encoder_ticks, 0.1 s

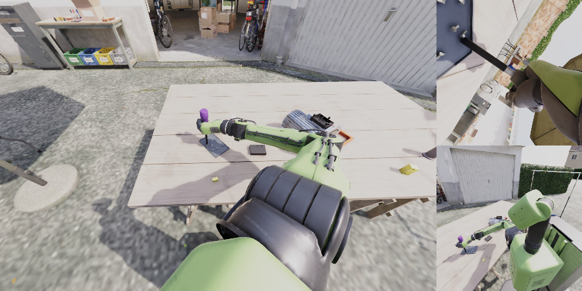R joints -18 66 102 6 -30, 542 -425 121, 93 -35 -12, 33 93 -12, 0, tips 18 61 118, 15 66 125, 6 41 75, -9 36 68. Torso joints 608. Base. Head -48 50. Camera 102 -58 599, 43 -48 -77, -74 -67 0
1845,2794,3204,2118,1708,0,18,61,118,15,66,125,6,41,75,-9,36,68,608,0,0,2048,1502,2616

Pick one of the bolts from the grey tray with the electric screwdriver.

1835,2808,3192,2153,1719,0,20,79,107,21,33,110,6,42,72,-10,38,63,610,0,0,2048,1503,2616
